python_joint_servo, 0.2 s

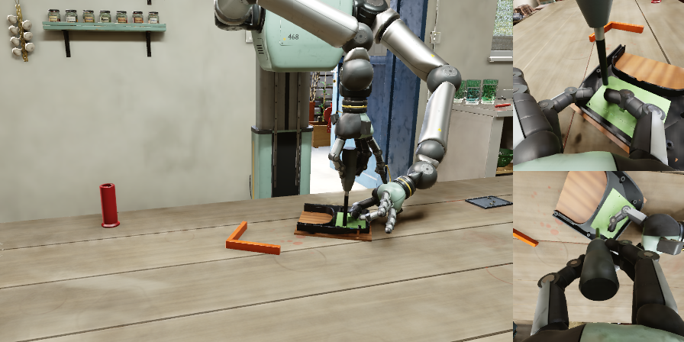R joints 98 10 -122 86 -60 11 67, 544 -51 931, -1 0 -100, -15 99 0, 27, tips 0 -22 144, 23 18 146, 0 22 146, -23 78 145. L joints 49 29 -100 67 -1 30 125, 541 -24 803, 16 -91 -37, -98 -9 -20, 14, tips 0 16 129, 23 -102 129, 0 -15 131, -23 -103 129. Torso joints 824. Base. Camera 1481 -562 1211, -93 27 -26, 28 96 0
right.servo_j([1.717, 0.183, -2.123, 1.499, -1.052, 0.189, 1.171])
right.gripper.move(0.027)
right.move_thumb(0.000, -0.022, 0.144)
right.move_index(0.023, 0.018, 0.146)
right.move_middle(0.000, 0.022, 0.146)
right.move_ring(-0.023, 0.078, 0.145)
left.servo_j([0.862, 0.515, -1.741, 1.175, -0.011, 0.529, 2.183])
left.gripper.move(0.014)
left.move_thumb(0.000, 0.016, 0.129)
left.move_index(0.023, -0.102, 0.129)
left.move_middle(0.000, -0.015, 0.131)
left.move_ring(-0.023, -0.103, 0.129)
torso.move(0.824)
base.move(0.000, 0.000, 0.000)

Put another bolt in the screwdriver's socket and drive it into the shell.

right.servo_j([1.723, 0.185, -2.119, 1.504, -1.056, 0.192, 1.173])
right.gripper.move(0.012)
right.move_thumb(0.000, 0.005, 0.131)
right.move_index(0.023, -0.004, 0.137)
right.move_middle(0.000, -0.003, 0.136)
left.servo_j([0.858, 0.513, -1.741, 1.171, -0.007, 0.529, 2.178])
left.move_index(0.023, -0.102, 0.130)
left.move_ring(-0.023, -0.102, 0.129)
